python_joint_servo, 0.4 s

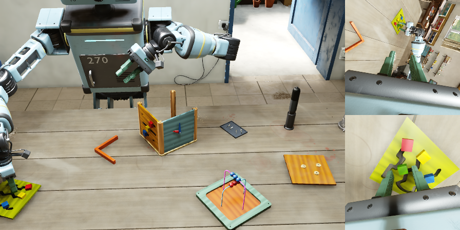R joints 90 34 -84 52 -100 76 -102, 613 -346 49, 0 0 -100, 86 51 0, 42. L joints 106 59 -65 125 103 -54 88, 438 107 419, 28 -76 -58, 20 -54 82, 34. Torso joints 458. Base. Camera 1605 281 1049, -82 0 -57, 2 100 -2
right.servo_j([1.576, 0.590, -1.470, 0.904, -1.738, 1.319, -1.785])
right.gripper.move(0.042)
left.servo_j([1.853, 1.023, -1.132, 2.181, 1.801, -0.949, 1.530])
left.gripper.move(0.034)
torso.move(0.458)
base.move(0.000, 0.000, 0.000)

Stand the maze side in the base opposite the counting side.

right.servo_j([1.542, 0.566, -1.451, 0.824, -1.708, 1.282, -1.853])
